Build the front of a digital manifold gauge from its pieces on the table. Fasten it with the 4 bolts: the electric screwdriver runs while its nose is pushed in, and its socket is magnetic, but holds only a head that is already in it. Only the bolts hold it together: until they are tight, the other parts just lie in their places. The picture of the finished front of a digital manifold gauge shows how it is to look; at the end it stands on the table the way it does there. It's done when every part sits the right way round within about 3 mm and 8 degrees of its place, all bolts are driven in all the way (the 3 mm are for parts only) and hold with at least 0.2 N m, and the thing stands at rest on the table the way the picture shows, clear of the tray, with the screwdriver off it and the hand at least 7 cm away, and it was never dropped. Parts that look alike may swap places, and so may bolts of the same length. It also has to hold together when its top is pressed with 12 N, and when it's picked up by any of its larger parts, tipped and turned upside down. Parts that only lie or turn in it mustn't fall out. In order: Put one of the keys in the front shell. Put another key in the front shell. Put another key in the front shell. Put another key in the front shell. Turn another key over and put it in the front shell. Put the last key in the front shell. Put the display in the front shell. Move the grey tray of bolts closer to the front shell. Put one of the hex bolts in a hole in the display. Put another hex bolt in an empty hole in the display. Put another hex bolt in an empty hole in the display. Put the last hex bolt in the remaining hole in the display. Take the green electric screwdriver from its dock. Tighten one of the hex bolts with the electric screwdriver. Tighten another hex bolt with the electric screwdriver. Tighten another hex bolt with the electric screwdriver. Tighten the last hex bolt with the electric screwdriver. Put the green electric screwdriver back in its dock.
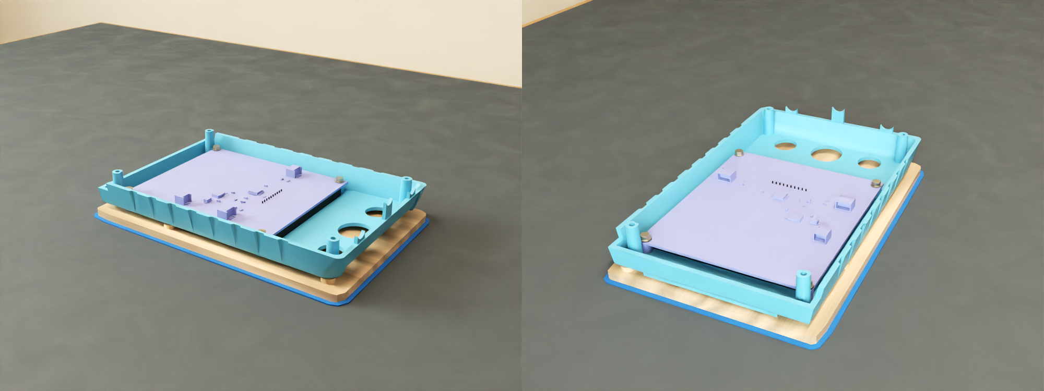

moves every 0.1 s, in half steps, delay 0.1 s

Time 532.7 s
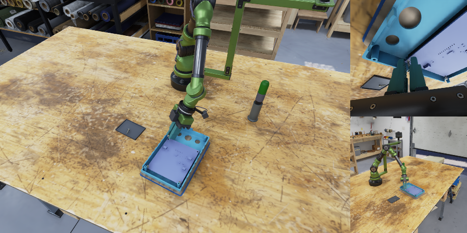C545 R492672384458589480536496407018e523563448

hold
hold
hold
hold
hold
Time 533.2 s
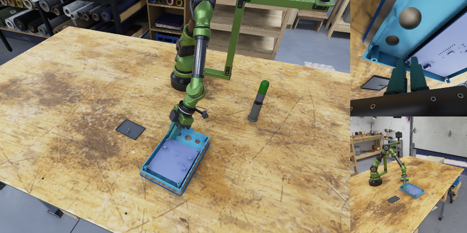C545 R492672384458589480536496407012e522563448

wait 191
R500498500501498499500
R500492500505496493500
R499490501509494486500
R499494501514490480500
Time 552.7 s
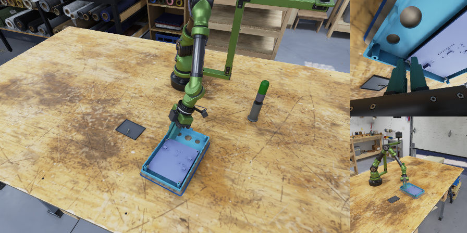C545 R492671385462590482538497408012e521563448

R501500501516486473500
R501504501517484471500
R501502501517484471500
R501504501517484471500
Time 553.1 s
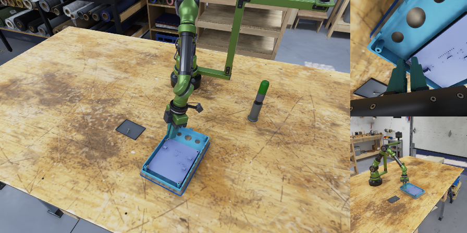C545 R492671385481598490547500412012e510562448

R501504501517486474500
R503502500512488481500
R503500500508492488500
hold
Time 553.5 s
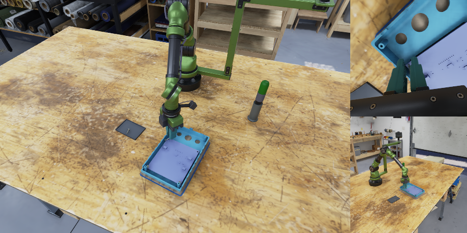C545 R492672385498600499555500416012e501564445

R500500500500498497500
hold
hold
hold
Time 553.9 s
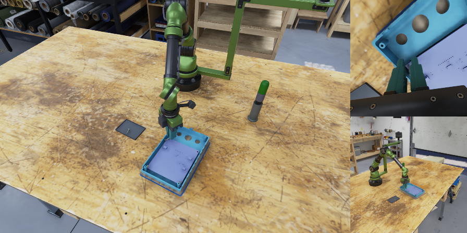C545 R492671385500600500556500417012e499565445

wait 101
R500502500500500500497
R500502500501502501506
R501504501500502503500
R501506501
R501508501
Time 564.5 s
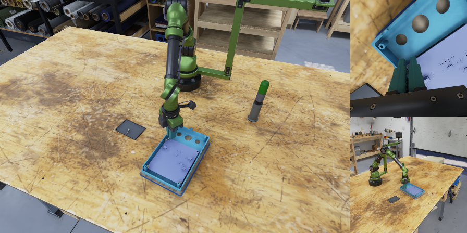C545 R493672385499600500555500417008e500565445

R500508500
R500506500
R500504500
R500506500500500500503
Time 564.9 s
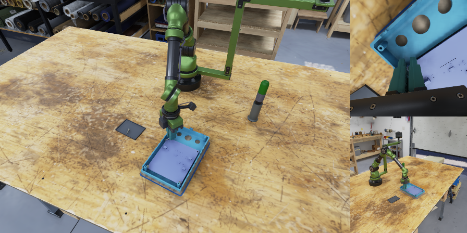C545 R493674385499600500555501417008e500565444

R500506500500500500503
R500504500500500500503
R500502500500500500503
R500502500500500500503
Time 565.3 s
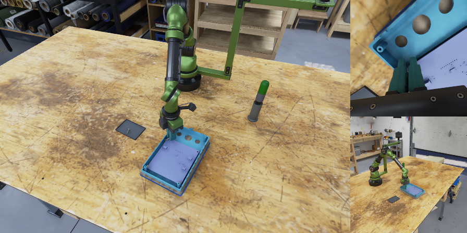C545 R493675385499600500555500417011e500566444

R499504501501500501497
hold
R500502500500500500500
hold
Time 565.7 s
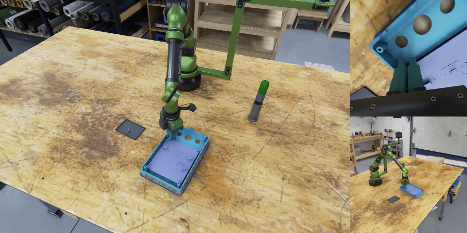C545 R493675385498600500555501417006e500566443

hold
hold
hold
hold
hold
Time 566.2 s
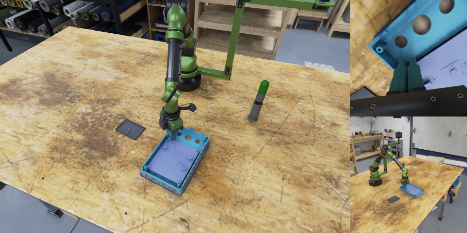C545 R493675385499600500555501417006e500566443

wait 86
R500500500500500500497
hold
hold
hold
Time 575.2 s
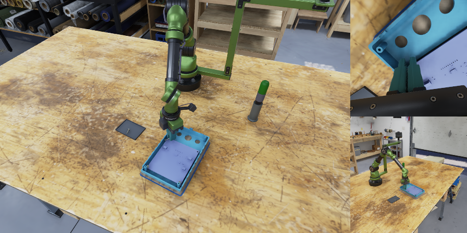C545 R493675385499600500555501417006e500566443

hold
hold
hold
hold
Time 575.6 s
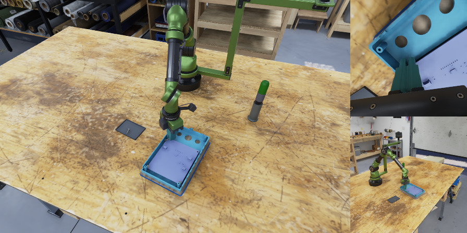C545 R493675385499600500555501417003e500566443

R500500500500500500506
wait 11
R497496500
R497490500
R500482500
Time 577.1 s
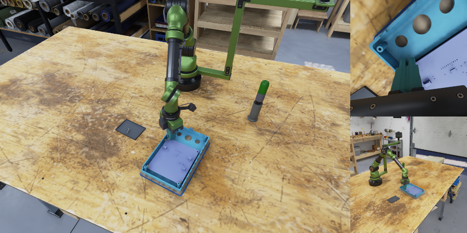C545 R492674385499600500555501417003e500566443

R503478500
R501478501
R500482500
hold
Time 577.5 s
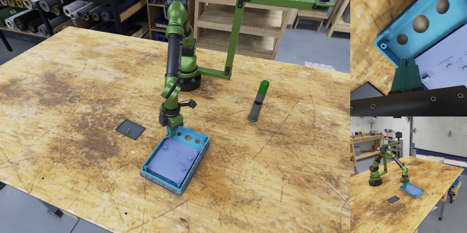C545 R492670386499600500555501417003e500564446

hold
R500500500
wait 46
R497498503500502500500
R490490504500506500500
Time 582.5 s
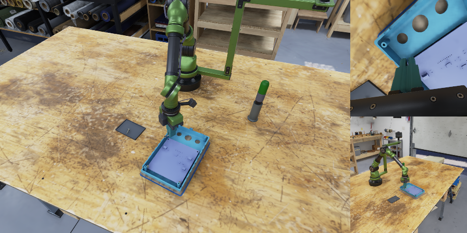C545 R492669385499600500555501417003e501564446

R478484509500516500500
R458488516500534500500
R442494525500546500500
R433496530501552499500
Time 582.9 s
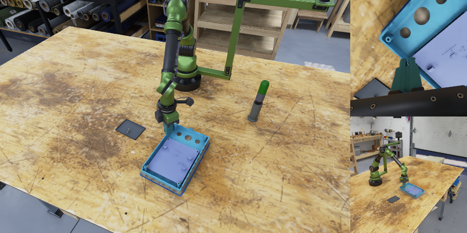C545 R488667387499600500544501410003e500563448

R433496530501552499500
R432496529500552500500
R432498529499552501500
R432500529500554500500
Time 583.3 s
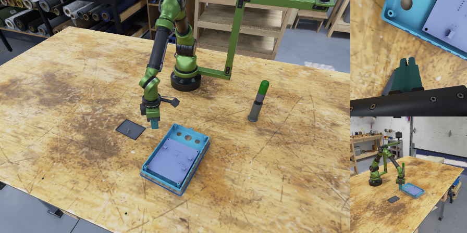C545 R472666394499600501502501400003e496562451

R433502527500554500500
R433504527500552500500
R439512528500548500500
R450528523500540500500
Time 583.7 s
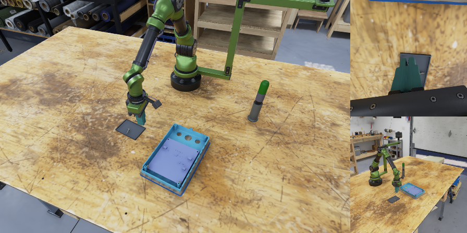C545 R459667399500600501468501405003e493562451

R467540514499528501500
R483542507
R497538503
R503534500500500500500
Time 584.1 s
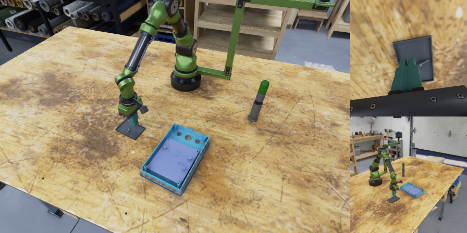C545 R451675403500600500449500414003e489566447

R500528500
R500520500
R500512500499500499514
R500506500500500500508
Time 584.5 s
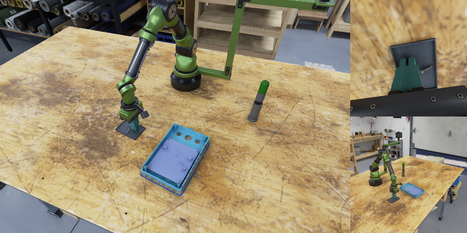C545 R452680403500600500449500414003e488568445

hold
R500500500500500500500
hold
hold
